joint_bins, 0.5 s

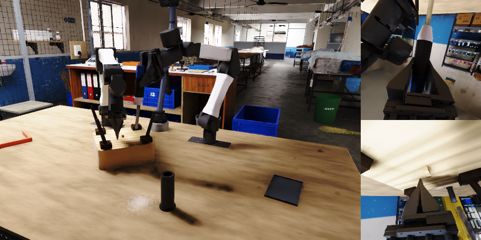R joints 46 24 84 46 96 12, 382 15 853, 39 24 -89, -53 85 0, 0. L joints 31 -26 109 25 91 -1, 369 119 1070, 82 -47 -32, 50 86 2, 34. Camera 1135 604 1220, -88 -37 -30, -39 92 2

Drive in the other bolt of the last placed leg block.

129 126 124 142 129 129 0 144 122 123 160 132 129 80
